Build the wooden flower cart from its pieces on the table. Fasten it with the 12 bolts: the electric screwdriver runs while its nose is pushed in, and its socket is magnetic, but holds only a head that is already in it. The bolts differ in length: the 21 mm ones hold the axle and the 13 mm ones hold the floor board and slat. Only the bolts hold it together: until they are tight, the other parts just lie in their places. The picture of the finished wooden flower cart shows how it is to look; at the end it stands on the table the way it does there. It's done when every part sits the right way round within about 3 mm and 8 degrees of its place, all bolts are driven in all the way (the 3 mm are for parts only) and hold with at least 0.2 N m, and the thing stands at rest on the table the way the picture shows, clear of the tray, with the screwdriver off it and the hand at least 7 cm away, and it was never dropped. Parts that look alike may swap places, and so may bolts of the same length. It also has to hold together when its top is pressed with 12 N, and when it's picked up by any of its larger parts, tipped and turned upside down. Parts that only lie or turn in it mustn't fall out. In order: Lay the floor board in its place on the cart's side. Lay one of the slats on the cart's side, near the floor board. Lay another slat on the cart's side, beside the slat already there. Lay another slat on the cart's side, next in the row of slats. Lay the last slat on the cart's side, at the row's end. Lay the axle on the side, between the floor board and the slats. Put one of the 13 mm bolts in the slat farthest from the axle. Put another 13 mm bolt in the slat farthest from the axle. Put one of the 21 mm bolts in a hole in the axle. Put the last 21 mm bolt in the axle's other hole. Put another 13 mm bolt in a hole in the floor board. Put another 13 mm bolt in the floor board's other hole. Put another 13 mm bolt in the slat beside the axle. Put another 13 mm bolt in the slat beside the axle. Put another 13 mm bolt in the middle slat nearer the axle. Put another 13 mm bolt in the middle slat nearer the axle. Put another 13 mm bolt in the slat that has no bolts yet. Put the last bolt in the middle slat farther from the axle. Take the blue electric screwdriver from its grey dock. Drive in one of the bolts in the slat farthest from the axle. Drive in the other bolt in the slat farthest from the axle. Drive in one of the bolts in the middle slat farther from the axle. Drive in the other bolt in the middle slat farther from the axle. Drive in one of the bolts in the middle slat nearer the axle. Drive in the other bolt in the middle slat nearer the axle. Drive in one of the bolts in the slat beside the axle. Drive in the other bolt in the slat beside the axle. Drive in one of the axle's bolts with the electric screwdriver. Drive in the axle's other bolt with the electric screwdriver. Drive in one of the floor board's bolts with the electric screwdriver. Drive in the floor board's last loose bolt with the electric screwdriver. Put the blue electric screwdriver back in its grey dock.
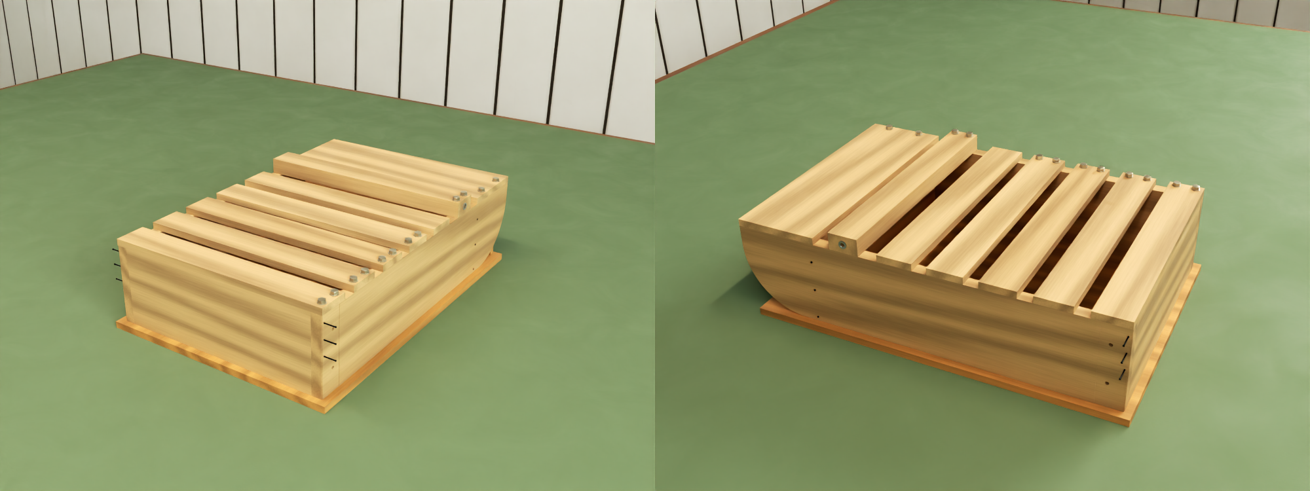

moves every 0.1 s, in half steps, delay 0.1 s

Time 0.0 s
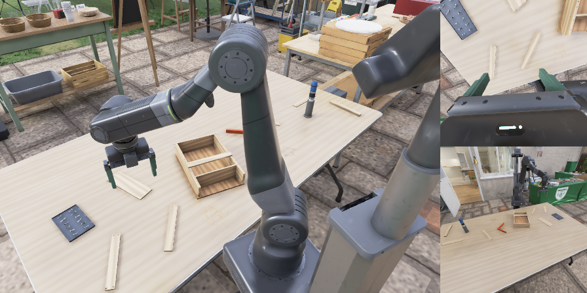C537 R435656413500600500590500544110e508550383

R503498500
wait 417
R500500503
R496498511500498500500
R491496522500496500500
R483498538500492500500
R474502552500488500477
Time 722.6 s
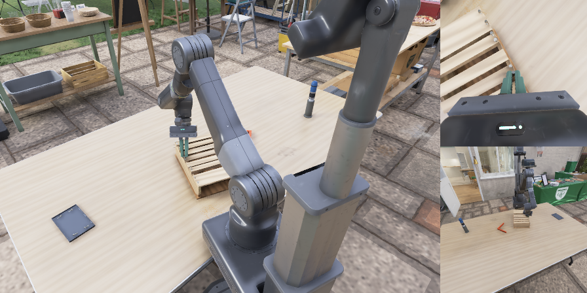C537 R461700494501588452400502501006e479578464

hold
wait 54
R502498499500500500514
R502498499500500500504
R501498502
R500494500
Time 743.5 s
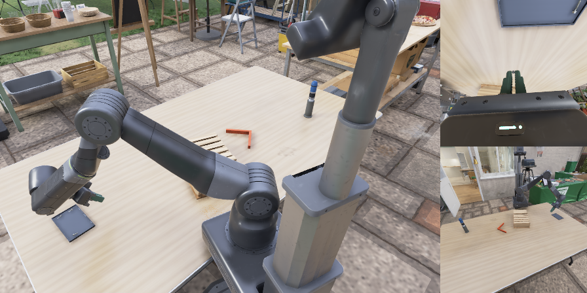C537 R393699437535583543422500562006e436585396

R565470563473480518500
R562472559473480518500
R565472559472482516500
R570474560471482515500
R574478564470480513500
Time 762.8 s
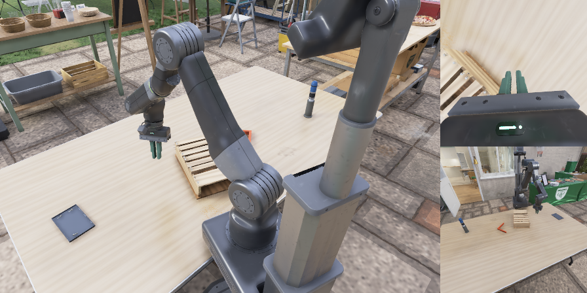C537 R434689477498598482403502523010e473563439

R433498431525518493500
R432500433525518493500
R432500436524518492500
R432500436524518492500
R432504436524518489500
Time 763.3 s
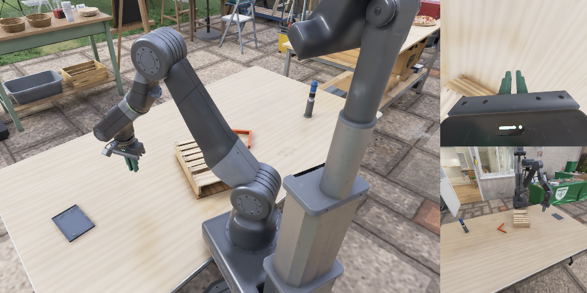C537 R414689458505600508409502541010e462562418

R433506435524518489500
R435508434524520489500
R437510433522520489500
R435512431520518487500
R434514429522518486500
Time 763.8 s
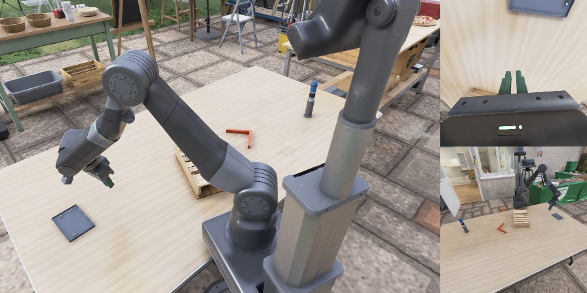C537 R398691441518595525416501555010e450570405

R435518431522518486500
R438522434521518484500
R437524437520518483500
R439528439520520483500
R441534439518518484500
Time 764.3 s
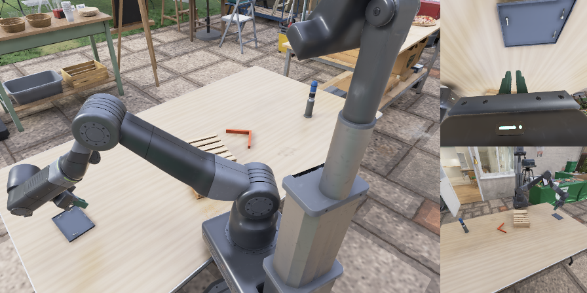C537 R380697423537585538427500568010e433589391

R445538444515518484500
R453542448515516484500
R463544458512512486500
R475538467507510490500
R486528481505506494500
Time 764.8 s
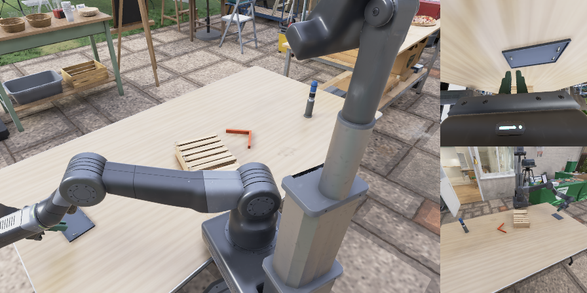C537 R367708409554573543438500578010e420623381

R496520491503502498500
R501512494
hold
hold
hold
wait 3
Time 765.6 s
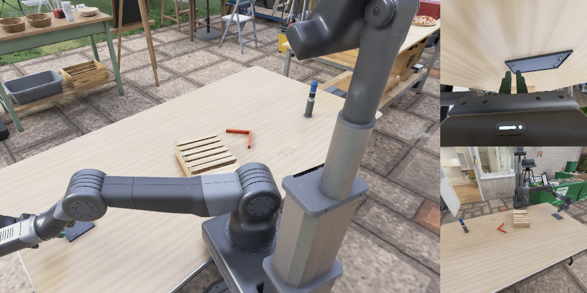C537 R365712407556571543439500579010e418635379

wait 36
R512504506500502500500
R522510513499504498500
R525516516499504498500
R521518514
R517516512
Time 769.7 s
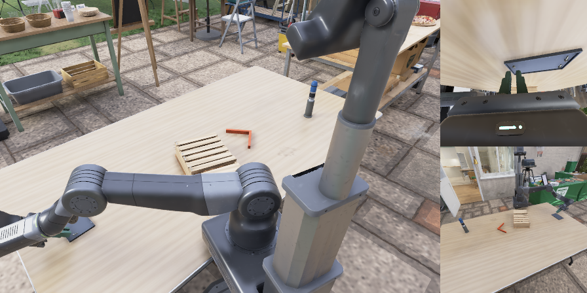C537 R369715409558570541441501581010e418633381

R514512509
R512508506
R508506504
R504502505
R499500506
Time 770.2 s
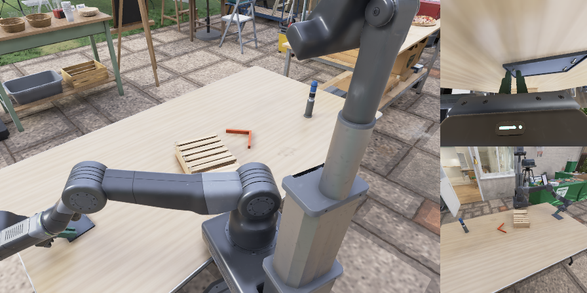C537 R372718411558570541441501581010e418631382

R498500504
R498502501
R502502499
R502502499
R502502499
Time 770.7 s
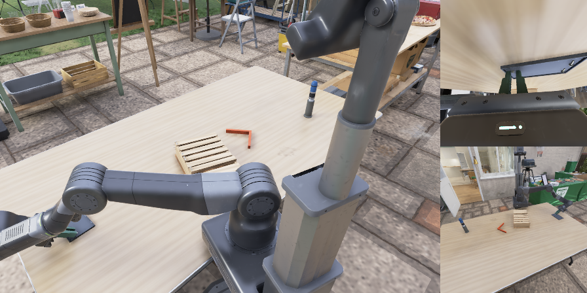C537 R371719412558570541441501581010e418633382

R502500499
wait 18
R503498500500500500490
hold
hold
R502498499
hold
hold
hold
hold
